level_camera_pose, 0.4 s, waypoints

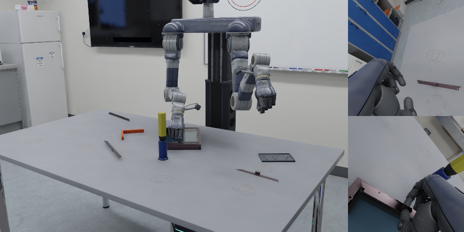R 17 568 1708, -2 100 -6, -10 -6 -99, 0, tips 18 35 106, 19 54 108, 6 43 70, -10 41 62, -21 40 56. L 354 361 1451, 0 100 0, 3 0 100, 13, tips 18 -27 106, 17 -67 108, 6 -44 74, -10 -40 66, -21 -39 60. Base. Camera 602, -1 24 97, 100 2 0
R504642677498600494490494401000t500500500i500500500m500500500r500500500l500500500 L588590613500600500503500600013t500500500i500500500m500500500r500500500l500500500 B500500500

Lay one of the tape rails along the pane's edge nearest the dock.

R504643677t501503499i501498499m500500501r500500501l500500501
